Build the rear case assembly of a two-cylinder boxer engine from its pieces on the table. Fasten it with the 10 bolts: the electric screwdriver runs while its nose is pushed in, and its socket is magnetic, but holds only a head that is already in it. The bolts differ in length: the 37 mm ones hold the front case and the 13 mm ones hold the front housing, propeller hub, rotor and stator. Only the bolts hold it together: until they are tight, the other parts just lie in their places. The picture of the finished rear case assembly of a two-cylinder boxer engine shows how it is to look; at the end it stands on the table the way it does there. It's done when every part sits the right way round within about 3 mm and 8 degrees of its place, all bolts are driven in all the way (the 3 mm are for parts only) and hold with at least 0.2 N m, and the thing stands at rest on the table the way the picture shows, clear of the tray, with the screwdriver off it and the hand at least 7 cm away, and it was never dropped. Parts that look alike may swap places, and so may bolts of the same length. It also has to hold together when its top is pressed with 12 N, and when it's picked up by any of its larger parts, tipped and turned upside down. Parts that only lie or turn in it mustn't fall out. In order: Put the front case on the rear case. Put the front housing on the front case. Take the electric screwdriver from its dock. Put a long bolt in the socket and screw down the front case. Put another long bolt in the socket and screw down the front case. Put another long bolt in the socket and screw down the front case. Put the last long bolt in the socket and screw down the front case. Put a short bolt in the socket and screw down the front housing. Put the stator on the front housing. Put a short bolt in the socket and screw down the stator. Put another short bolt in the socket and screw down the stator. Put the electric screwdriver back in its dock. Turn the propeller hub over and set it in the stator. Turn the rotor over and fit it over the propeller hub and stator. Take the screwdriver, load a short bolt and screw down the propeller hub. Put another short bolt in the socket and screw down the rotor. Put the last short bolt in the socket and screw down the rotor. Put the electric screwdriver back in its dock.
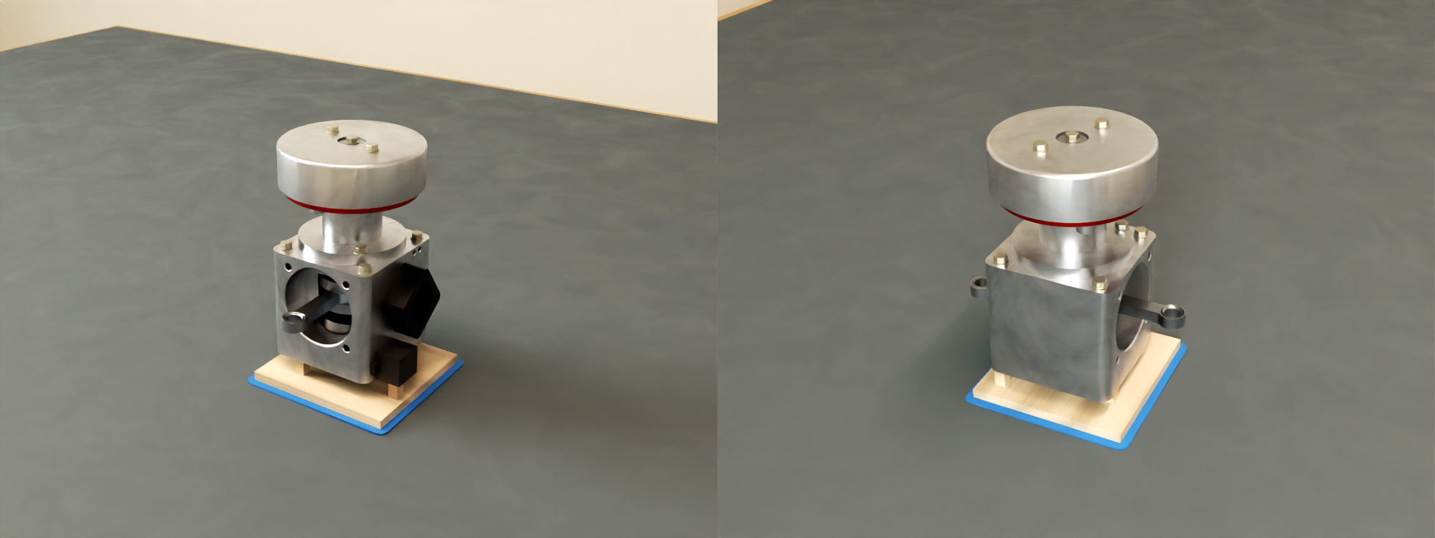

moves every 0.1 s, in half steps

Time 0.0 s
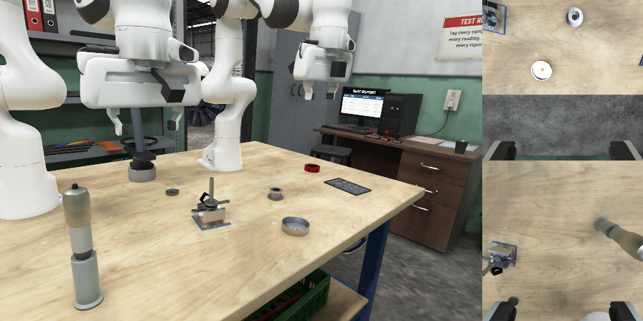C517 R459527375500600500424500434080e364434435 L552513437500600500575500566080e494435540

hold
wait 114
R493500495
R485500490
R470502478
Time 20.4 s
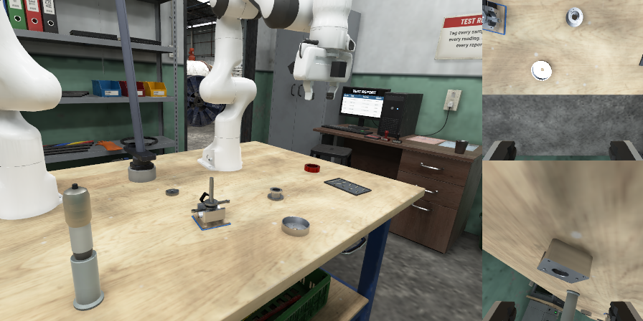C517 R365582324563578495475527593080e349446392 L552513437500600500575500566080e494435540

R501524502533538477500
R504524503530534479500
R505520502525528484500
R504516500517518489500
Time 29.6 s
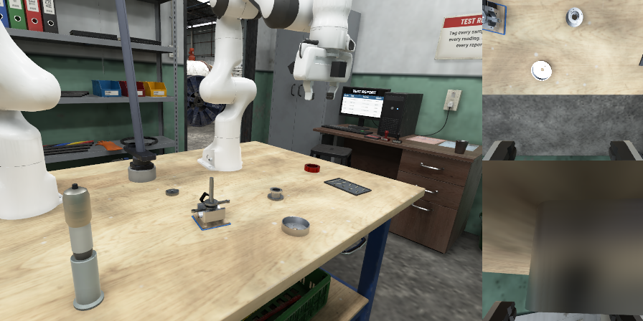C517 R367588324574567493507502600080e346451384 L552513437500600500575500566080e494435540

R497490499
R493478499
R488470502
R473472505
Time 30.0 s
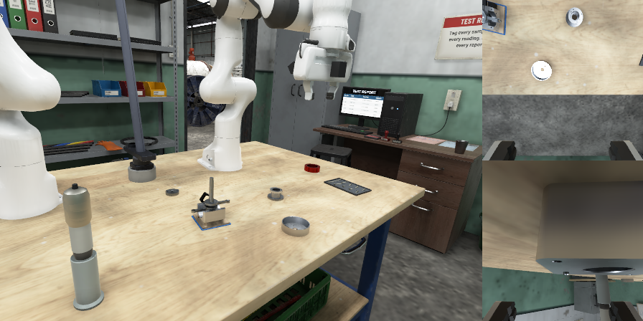C517 R365584324574567493508502600080e346449387 L552513437500600500575500566080e494435540

R463480511500498500500
R450488514502496499500
R443492517503496501500
R438500520503496501500
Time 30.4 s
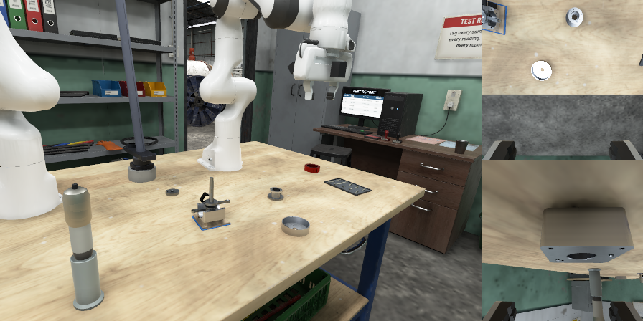C517 R355581327574567495505501600080e343447390 L552513437500600500575500566080e494435540

R440502519
R447508515502498499500
R461514512500496500500
R478524510
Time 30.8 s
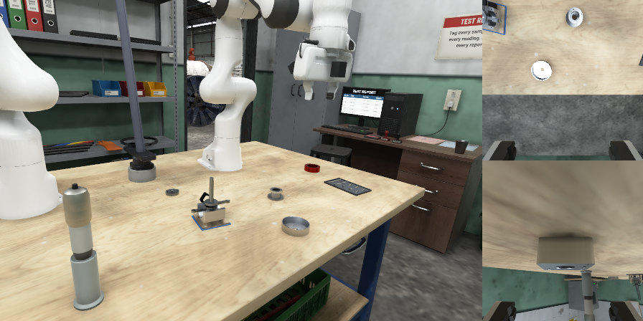C517 R344582331574567497503500600080e340448389 L552513437500600500575500566080e494435540

R494530506
R503526501
R504518498
R502508499
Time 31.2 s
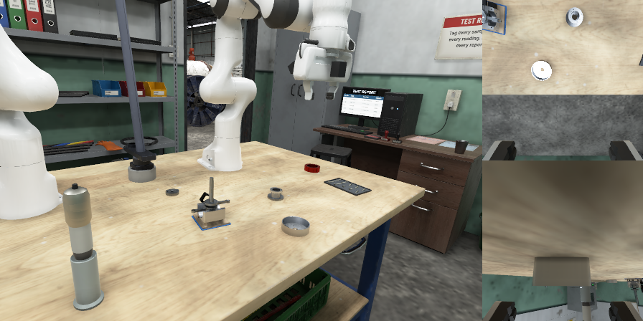C517 R344588331574567498503500600080e339451386 L552513437500600500575500566080e494435540

hold
hold
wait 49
R503502501
R506506499502500499500
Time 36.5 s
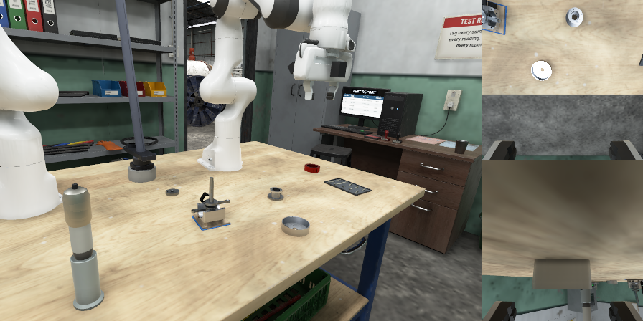C517 R344588331574567498503500600080e339451385 L552513437500600500575500566080e494435540

R512512498
R517516498501500497500
R521518500
R521518500499500498500
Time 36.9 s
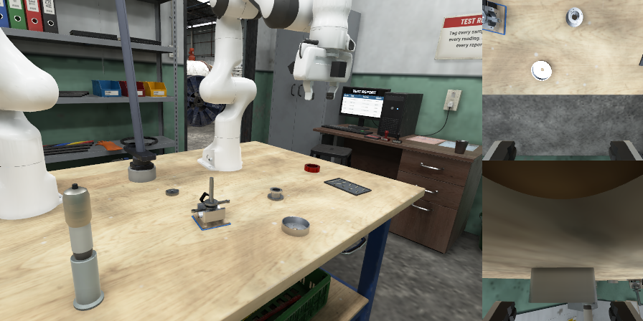C517 R347591331575566498503500600080e339453383 L552513437500600500575500566080e494435540

R518518499499500498500
R515514499
R513510499
R509506500
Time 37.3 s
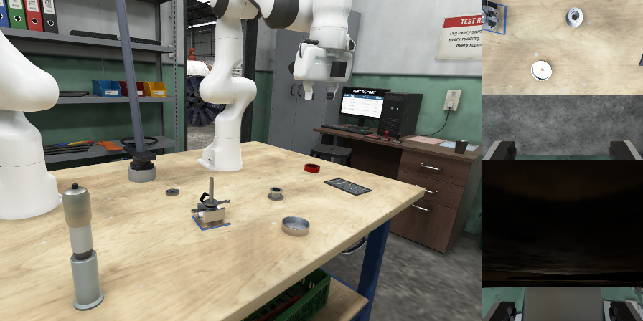C517 R351594331576565498503500600080e339455381 L552513437500600500575500566080e494435540

R504506500
hold
hold
R498498501500500500460
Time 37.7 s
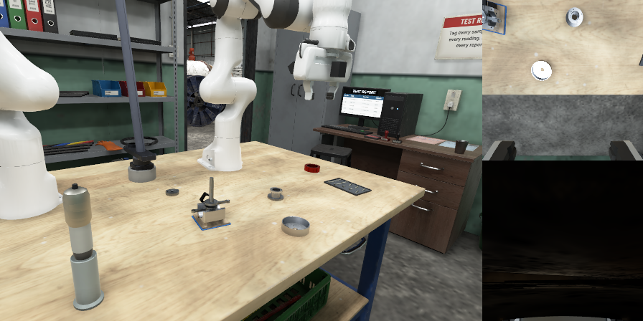C517 R351595331576566498503500600080e340456380 L552513437500600500575500566080e494435540

R500498500500500500460
R500500500500500500460
R500500500500500500460
R500500500500500500490
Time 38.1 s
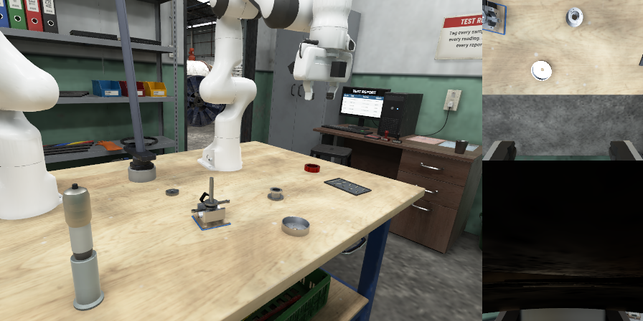C517 R351595331576565498503500600063e340456380 L552513437500600500575500566080e494435540

R500500500500500500490
R500500500500500500490
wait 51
R500494500 L498508505
R500486500 L497516511
R502472504498496501500 L491532521
R507460508497492504500 L487544530
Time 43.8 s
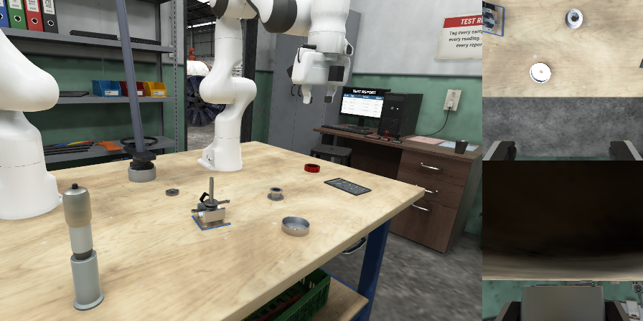C517 R352592331575566499502500600063e340454382 L551516440500600500575500566080e494435541

R515442510495486507500 L483562539
R522430515494480510500 L480574547
R533424523493474513500 L477582549
R543426533493468515500 L476582547
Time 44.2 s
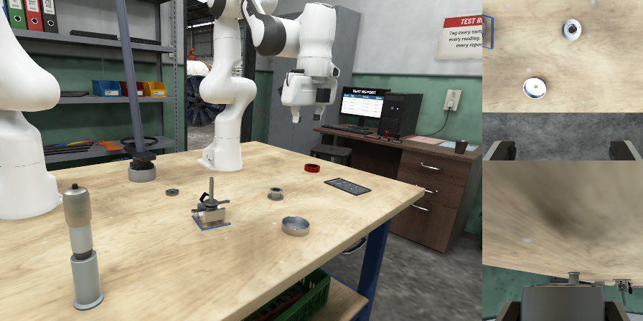C517 R356578335570571505488504599063e345444395 L547531449500600500575500566080e491434545

R553428539493464515500 L476582547
R557432542493462515500 L477580549
R560436542494460515500 L478582551
R562440542494460515500 L478582551
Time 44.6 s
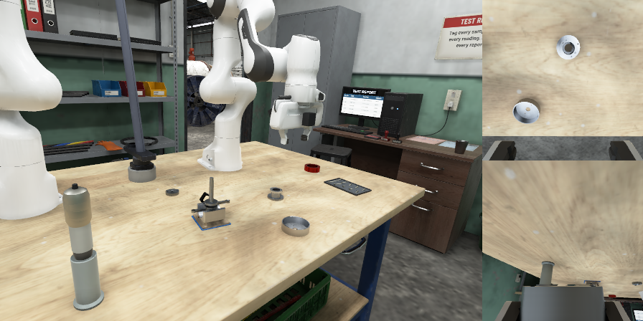C517 R367564343559579518462507592063e351436414 L542549459500600500575500566080e491434545

R563446543495462512500 L478582551
R564450547497460511500 L479578548
R567458548499460510500 L482568542
R572462547500460509500 L484554534
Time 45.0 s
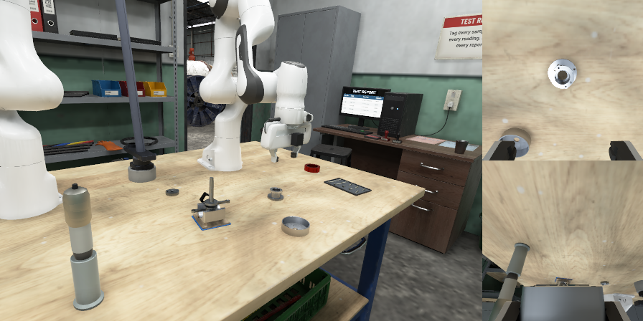C517 R381554353544584530437505577063e353434429 L537565469500600500575500566080e494435542

R574466551501460506500 L489538522
R575468554501460506500e515500540 L492524514
R575472557501460506500 L497510506
R576476556504460507500
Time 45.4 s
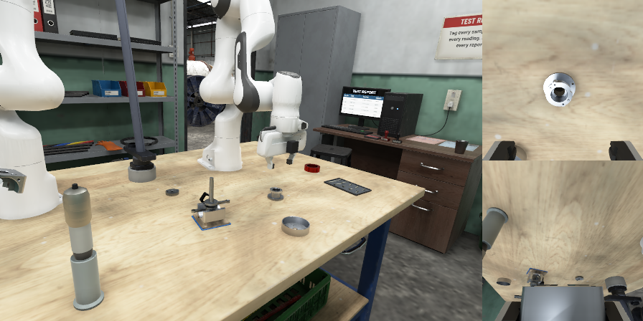C517 R395548363531586540419501559063e356434438 L536571473500600500575500566080e495435539

R575482557506460503500
R576486559508460502500 L500500500
R576490559508462502500
R576494556509462504500
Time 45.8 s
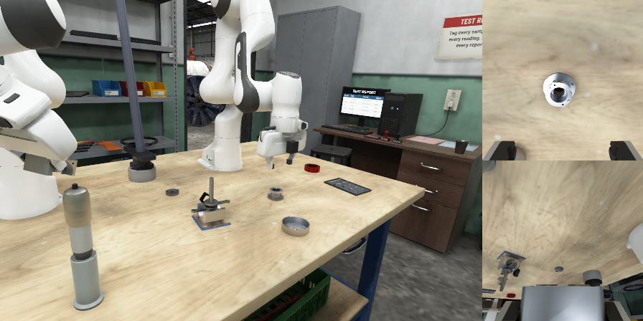C517 R413544377512585551404496529063e358434438 L536571473500600500575500566080e495435539

R575498554510462501500
R577502553512462500500
R578506555513462499500
R576512556516462500500
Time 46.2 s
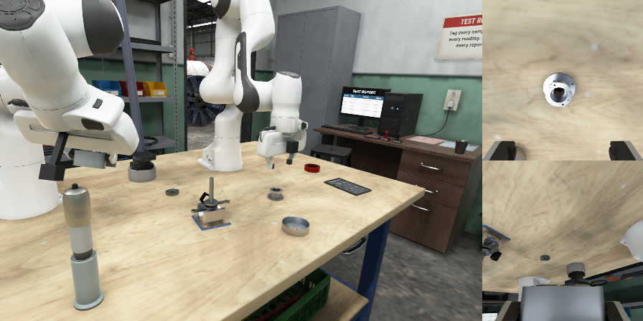C517 R429545388494581558400493500063e363435429 L536571473500600500575500566080e495435539

R575516554516464500500
R576522552518466499500
R573530549520466498500
R567538548520466498500
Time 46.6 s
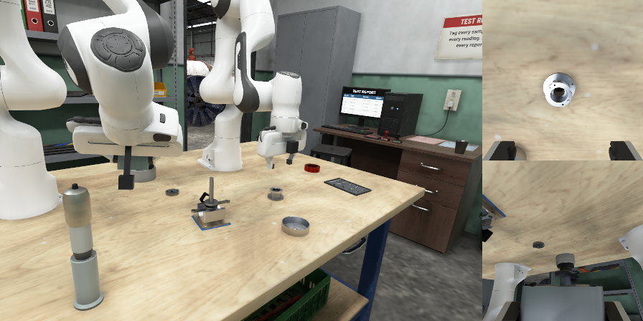C517 R445549399478573564404494473063e374439415 L536571473500600500575500566080e495435539

R557538542518470499500
R546534534515476499500
R531528519511486499500
R517520511506492499500
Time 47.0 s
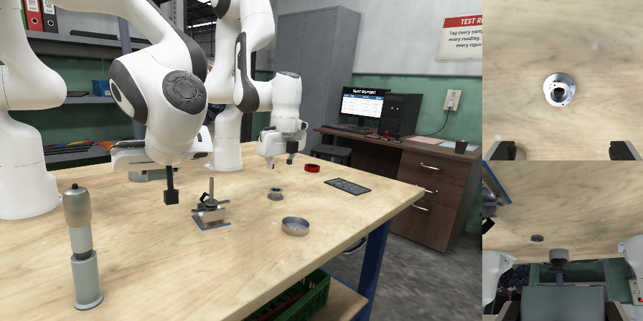C517 R455557407465566567411499455063e385447404 L536571473500600500575500566080e495435539

R507508505
R504502503
R502498499500500500500
hold
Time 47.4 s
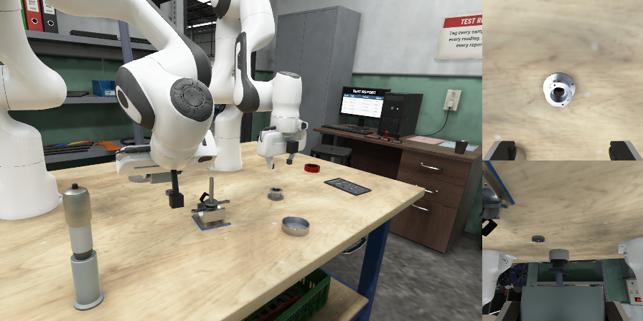C517 R456558407465566567411500454063e386448402 L536571473500600500575500566080e495435539

hold
hold
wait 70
R505500504 L499508498500502500500
R514500508 L497516499500506500482
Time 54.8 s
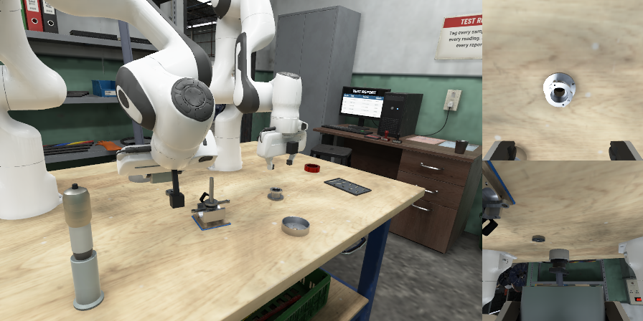C517 R457558408465566567411500454063e386448402 L536572472500600500576500565080e496435539

R527500517 L494532501500512500500
R539500522e516516487 L494544501500516500500
R551500531 L492552502500516500500
R560500538 L494546501499516498500
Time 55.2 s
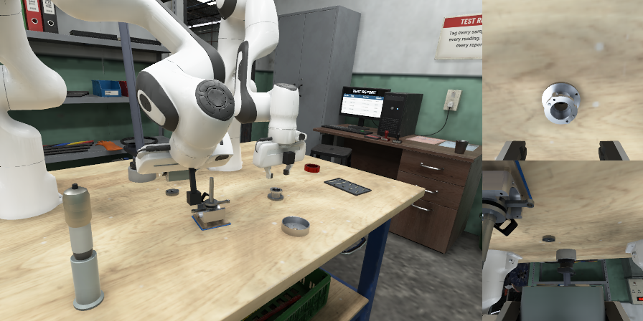C517 R464558412465566567411499454063e390451400 L534579473500600500582500557062e501438531

R566500541 L496534500499512498500
R567502539 L498520501
R560502535 L500510500500502500500
R552506533
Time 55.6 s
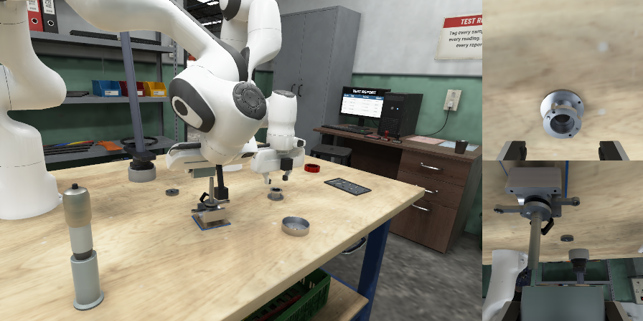C517 R479558421464565567411499453063e398457399 L534585473501600500585499552062e504440526

R541512525
R530518518
R516520509
R506520503
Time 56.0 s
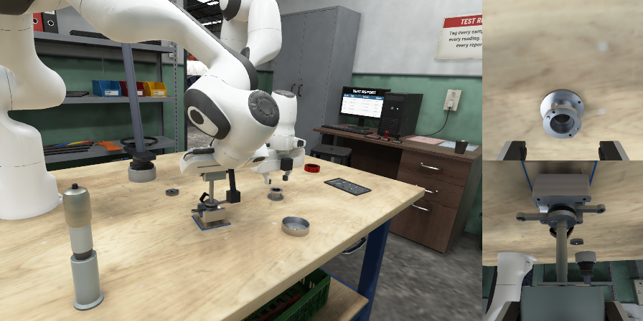C517 R485562424465565567411499454063e403462398 L534585473501600500585499552062e504440526

R502514499
R500510500
hold
hold
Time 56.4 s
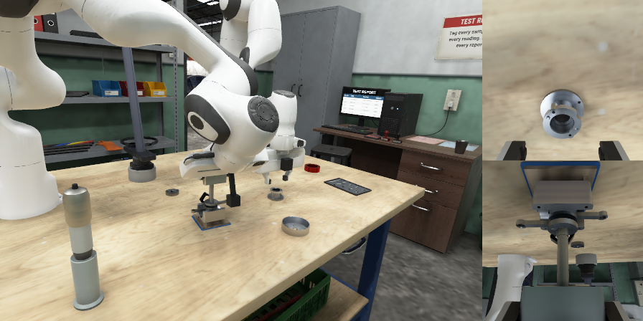C517 R485564424465565567411500454063e403463398 L534585473501600500585499552062e504440526

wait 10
R500500500
R502504499
R502508499
R500510500
